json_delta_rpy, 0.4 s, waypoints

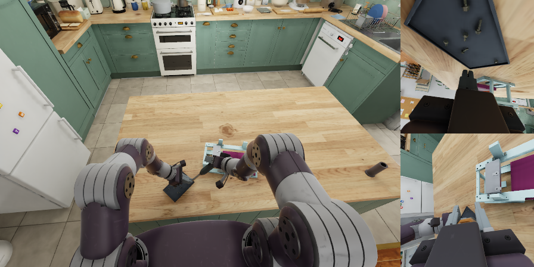R 452 -96 185, 63 44 -64, 0 -83 -56, 35. L 421 18 40, -1 -65 -76, 100 0 -1, 1. Base. Camera 20 -7 902, 64 -6 -76, -9 -100 0

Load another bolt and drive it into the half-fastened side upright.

{"right": {"position": {"x": 0.0, "y": 1.2, "z": -1.7}, "rotation": {"roll": -0.1, "pitch": 0.0, "yaw": 0.1}, "grip": 0.27}, "left": {"position": {"x": 0.3, "y": -1.1, "z": 2.3}, "rotation": {"roll": -0.6, "pitch": -0.1, "yaw": 0.1}, "grip": 0.00}, "base": {"forward": 0.0, "left": 0.2, "turn_left": 0.0}}
